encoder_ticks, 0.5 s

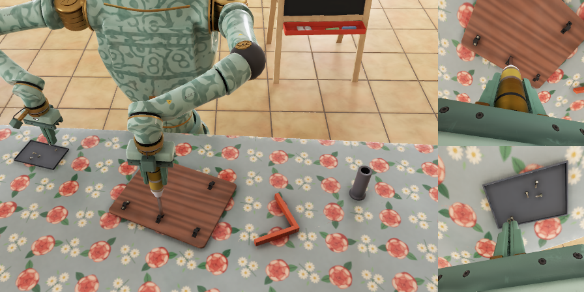R joints 80 81 -95 135 94 -86 -84, 337 -320 55, 2 4 -100, -23 -97 -4, 2. L joints 109 16 -104 75 130 -96 86, 577 79 171, 1 0 -100, 0 100 0, 37. Torso joints 262. Base. Camera 1279 308 1012, -70 -6 -71, -8 100 -1
2957,2965,966,3583,3114,1073,1089,2,3293,2233,860,2898,3524,957,3021,37,262,0,0,2048

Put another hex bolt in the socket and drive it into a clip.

3031,2837,966,3623,3093,1171,857,0,3295,2235,860,2903,3525,957,3024,27,259,0,0,2048
